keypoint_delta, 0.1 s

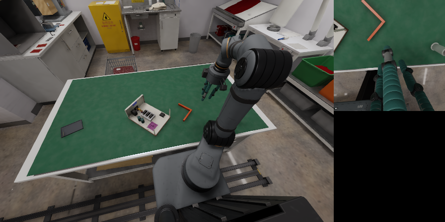R 242 503 493, -6 100 6, 64 0 77, 44. Base. Camera 773, 0 80 60, 100 0 0

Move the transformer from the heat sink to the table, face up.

R452500502503499494484499506 B500500500
